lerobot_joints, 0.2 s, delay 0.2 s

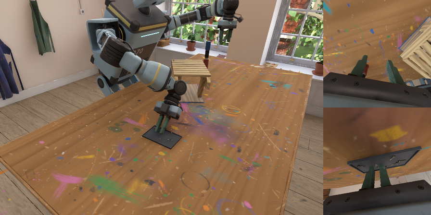R joints 125 39 -126 91 -116 91 144, 549 -415 21, 6 -70 -71, 100 7 1, 14. L joints 141 53 -92 94 104 -103 13, 520 320 282, 0 -1 -100, -49 -87 0, 52. Torso joints 361. Base. Camera 974 -1011 563, -50 71 -50, 81 58 2
{"right_j1.pos": 124.9, "right_j2.pos": 39.4, "right_j3.pos": -126.1, "right_j4.pos": 90.6, "right_j5.pos": -116.4, "right_j6.pos": 91.4, "right_j7.pos": 143.8, "right_grip.pos": 13, "left_j1.pos": 141.3, "left_j2.pos": 53.1, "left_j3.pos": -92.1, "left_j4.pos": 94.0, "left_j5.pos": 104.0, "left_j6.pos": -103.5, "left_j7.pos": 12.9, "left_grip.pos": 47, "t1.pos": 361.1, "forward.pos": 0.0, "left.pos": 0.0, "turn_left.pos": 0.0}

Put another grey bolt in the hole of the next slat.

{"right_j1.pos": 124.3, "right_j2.pos": 40.1, "right_j3.pos": -124.4, "right_j4.pos": 90.9, "right_j5.pos": -117.3, "right_j6.pos": 92.5, "right_j7.pos": 143.4, "right_grip.pos": 13, "left_j1.pos": 141.7, "left_j2.pos": 53.1, "left_j3.pos": -91.9, "left_j4.pos": 93.9, "left_j5.pos": 104.2, "left_j6.pos": -103.8, "left_j7.pos": 12.9, "left_grip.pos": 47, "t1.pos": 357.4, "forward.pos": -0.1, "left.pos": -0.1, "turn_left.pos": 0.0}
